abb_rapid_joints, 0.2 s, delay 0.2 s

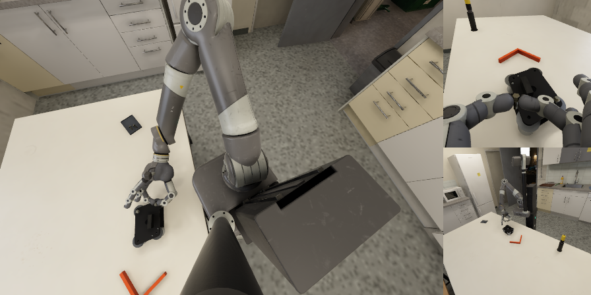R joints 15 46 53 141 31 47 -69, 131 352 122, -71 57 -41, 62 78 0, 7, tips 0 -17 158, 30 95 176, 0 12 160, -30 94 176. Torso joints 673. Base. Head -30 68. Camera -11 129 757, 32 -19 -93, -50 -87 0
MoveAbsJ [14.9,46.3,53.4,140.5,31.4,46.6,-69.4], vmax, fine, tool0;
g_MoveTo 6.5;
Set_thumb [0.0,-17.4,157.9];
Set_index [30.3,94.7,176.5];
Set_middle [0.0,12.5,160.3];
Set_ring [-30.3,94.3,176.1];
Set_torso [673.4];
Set_base [0.0,0.0,0.0];
Set_head [-30.0,68.1];

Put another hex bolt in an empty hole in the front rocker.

MoveAbsJ [13.0,52.4,50.2,140.1,31.7,42.2,-71.7], vmax, fine, tool0;
g_MoveTo 0.0;
Set_thumb [0.0,-12.7,155.6];
Set_index [30.3,94.4,176.6];
Set_middle [0.0,4.7,156.2];
Set_ring [-30.3,95.0,176.2];
Set_base [0.1,0.0,0.0];
